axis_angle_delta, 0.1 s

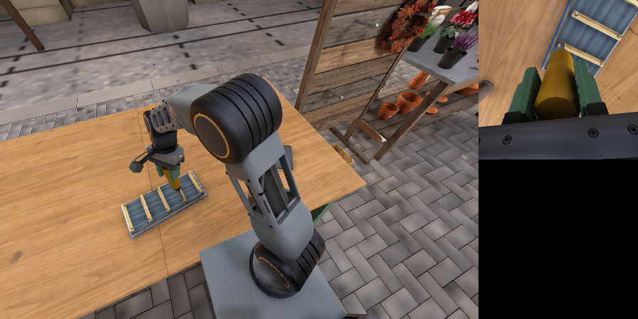R 428 214 231, -19 19 -96, 70 71 0, 36. Base. Camera 9 138 773, 56 -23 -79, -38 -92 0

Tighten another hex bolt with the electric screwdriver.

position: 0.1 0.0 -0.1; gripper: 2.6
